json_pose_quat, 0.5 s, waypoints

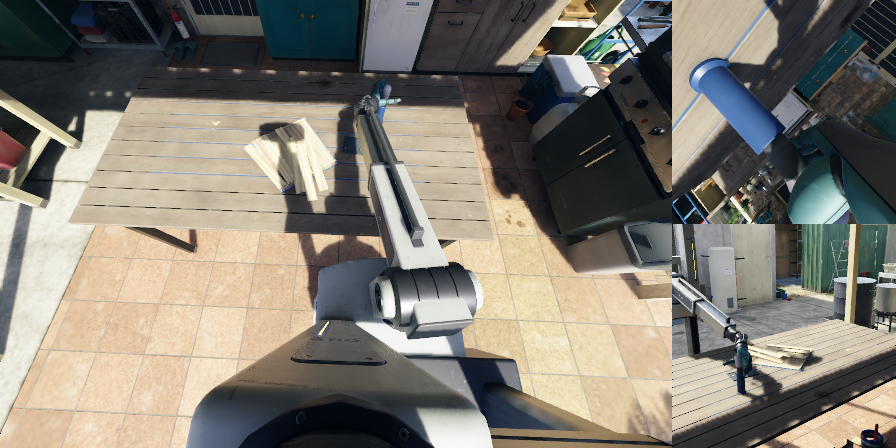R 943 -51 142, 40 -91 -8, 88 41 -25, 93, tips 15 -10 122, 22 103 119, 4 105 123, -12 105 119, -29 101 99. Base. Camera 11 173 884, 36 1 -93, 3 -100 0
{"arm": {"position": [0.943, -0.051, 0.142], "rotation": [0.518, 0.321, 0.659, -0.440], "gripper": 0.093, "thumb": [0.015, -0.010, 0.122], "index": [0.022, 0.103, 0.119], "middle": [0.004, 0.105, 0.123], "ring": [-0.012, 0.105, 0.119], "little": [-0.029, 0.101, 0.099]}, "base": [0.000, 0.000, 0.000]}

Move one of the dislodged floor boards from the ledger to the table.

{"arm": {"position": [0.906, 0.032, 0.148], "thumb": [0.015, -0.010, 0.123], "ring": [-0.012, 0.106, 0.119], "little": [-0.028, 0.101, 0.098]}}
